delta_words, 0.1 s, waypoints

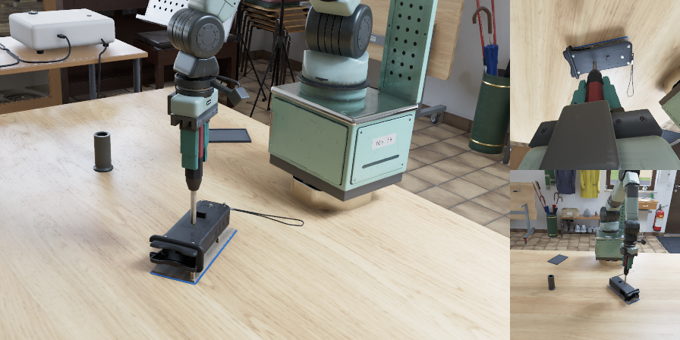R -82 446 1046, 1 100 0, 33 0 94, 30. Camera 1405, 2 40 91, 100 -6 0

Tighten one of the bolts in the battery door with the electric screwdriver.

R down 4 ccw 1 tipleft 1 close 30
